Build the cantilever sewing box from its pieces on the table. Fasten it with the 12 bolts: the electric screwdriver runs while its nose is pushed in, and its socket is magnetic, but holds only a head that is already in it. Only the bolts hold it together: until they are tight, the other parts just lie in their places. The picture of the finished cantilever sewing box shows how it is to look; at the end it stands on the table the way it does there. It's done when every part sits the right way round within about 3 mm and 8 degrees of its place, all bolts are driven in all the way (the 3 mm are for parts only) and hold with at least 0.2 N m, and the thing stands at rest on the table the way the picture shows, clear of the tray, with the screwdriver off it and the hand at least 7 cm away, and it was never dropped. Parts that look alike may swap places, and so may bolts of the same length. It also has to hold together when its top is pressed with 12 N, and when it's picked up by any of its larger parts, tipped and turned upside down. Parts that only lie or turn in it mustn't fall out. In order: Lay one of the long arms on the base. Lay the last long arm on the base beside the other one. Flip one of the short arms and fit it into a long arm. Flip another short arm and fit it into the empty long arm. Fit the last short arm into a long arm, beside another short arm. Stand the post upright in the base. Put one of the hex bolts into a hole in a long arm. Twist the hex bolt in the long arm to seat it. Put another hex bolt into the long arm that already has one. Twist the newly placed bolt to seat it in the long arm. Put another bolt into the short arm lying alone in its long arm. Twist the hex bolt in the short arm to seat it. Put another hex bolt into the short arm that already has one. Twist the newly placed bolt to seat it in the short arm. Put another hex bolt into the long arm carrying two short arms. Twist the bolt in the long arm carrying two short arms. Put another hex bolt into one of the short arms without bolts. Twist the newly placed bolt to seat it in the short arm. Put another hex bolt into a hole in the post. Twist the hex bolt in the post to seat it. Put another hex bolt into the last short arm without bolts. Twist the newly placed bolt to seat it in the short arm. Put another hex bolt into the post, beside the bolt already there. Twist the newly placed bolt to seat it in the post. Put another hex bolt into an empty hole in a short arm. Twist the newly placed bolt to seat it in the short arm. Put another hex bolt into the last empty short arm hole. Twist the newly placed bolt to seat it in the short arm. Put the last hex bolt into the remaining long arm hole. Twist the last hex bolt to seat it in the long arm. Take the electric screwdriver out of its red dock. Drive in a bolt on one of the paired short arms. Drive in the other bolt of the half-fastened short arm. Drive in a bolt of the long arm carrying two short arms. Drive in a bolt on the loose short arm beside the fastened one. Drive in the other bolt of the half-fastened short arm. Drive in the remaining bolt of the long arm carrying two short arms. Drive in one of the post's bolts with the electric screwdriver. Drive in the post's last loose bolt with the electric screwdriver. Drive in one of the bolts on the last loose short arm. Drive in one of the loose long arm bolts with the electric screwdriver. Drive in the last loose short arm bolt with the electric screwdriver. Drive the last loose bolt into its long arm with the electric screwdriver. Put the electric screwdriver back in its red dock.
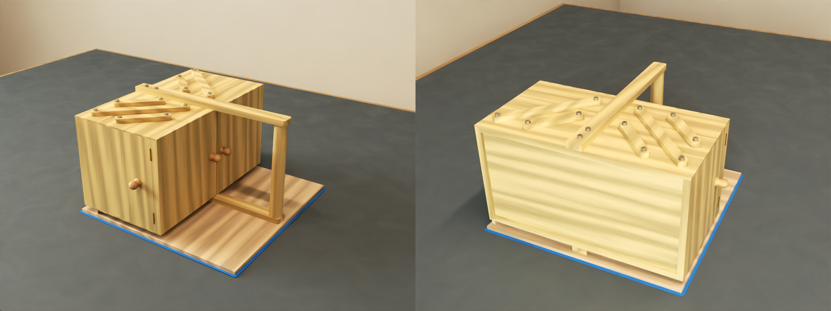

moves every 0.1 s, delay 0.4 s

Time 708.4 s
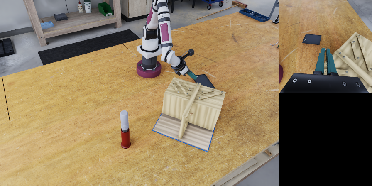C542 R572676478568568528529510405006

R485505495500510492500
R491509497501506496500
R497510499
R500508499
hold
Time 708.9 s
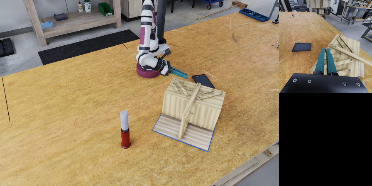C542 R560672474590544501502499400006

hold
hold
hold
hold
hold
hold
